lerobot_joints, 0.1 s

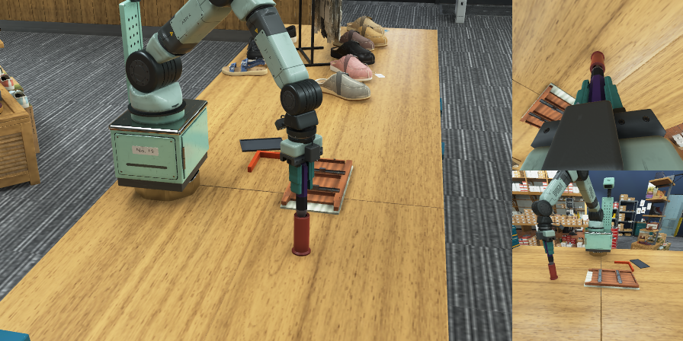R joints 20 43 -12 97 13 41 -4, 455 -276 184, 2 0 -100, -58 -82 -1, 27. Camera 688 -1697 901, -21 88 -43, 97 23 -1
{"j1.pos": 19.9, "j2.pos": 42.5, "j3.pos": -12.2, "j4.pos": 97.0, "j5.pos": 13.1, "j6.pos": 40.8, "j7.pos": -3.6, "grip.pos": 29}

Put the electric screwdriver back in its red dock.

{"j1.pos": 20.0, "j2.pos": 42.7, "j3.pos": -12.1, "j4.pos": 97.0, "j5.pos": 13.2, "j6.pos": 40.6, "j7.pos": -3.6, "grip.pos": 1}
